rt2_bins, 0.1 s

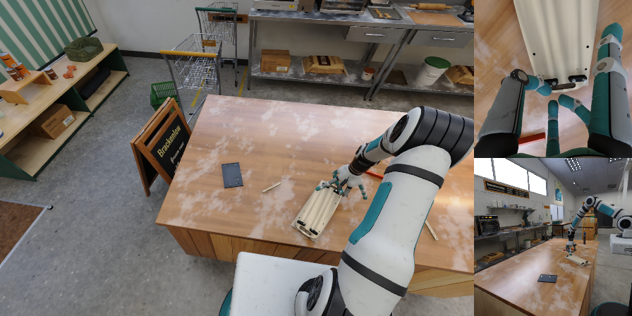R 577 -204 55, 2 4 -100, 100 -4 2, 18, tips 0 -17 132, 104 -34 137, 10 14 132, -10 14 132, -106 -34 135. Base. Camera 18 197 900, 61 9 -78, 15 -99 0

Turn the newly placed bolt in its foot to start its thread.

0 129 129 128 125 127 168 226 128 128 128 128 128 128 128 128 128 128 128 128 128 128 128 128 128 128
